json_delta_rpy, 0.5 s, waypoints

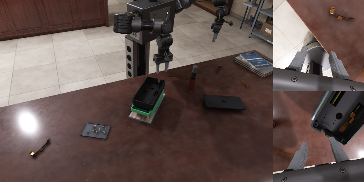R 452 -298 182, 0 1 -100, -34 -94 -1, 50. L 449 300 211, 0 0 -100, 34 -94 0, 50. Base. Camera 1165 -1140 922, -58 51 -64, 66 75 0

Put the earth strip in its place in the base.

{"right": {"position": {"x": -0.2, "y": 144.1, "z": -58.3}, "rotation": {"roll": -0.2, "pitch": -0.1, "yaw": 33.6}}, "left": {"position": {"x": 0.0, "y": -0.1, "z": 0.0}}, "base": {"forward": 0.3, "left": 0.0, "turn_left": 0.0}}
